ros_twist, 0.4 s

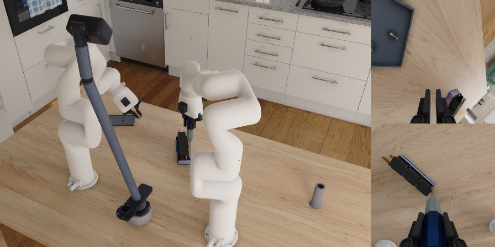R 364 -42 239, 0 1 -100, -26 -97 -1, 29. L 491 319 89, 18 -55 -82, 67 -54 51, 8. Camera -847 -647 1240, 71 37 -60, 46 -89 0

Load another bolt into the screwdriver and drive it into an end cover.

right_twist: {linear: {x: 0.001, y: 0.000, z: -0.001}, angular: {x: 0.00, y: 0.01, z: 0.00}}
right_gripper: {position: 0.000}
left_twist: {linear: {x: 0.039, y: 0.093, z: -0.027}, angular: {x: 0.13, y: 0.74, z: 1.37}}
left_gripper: {position: 0.009}
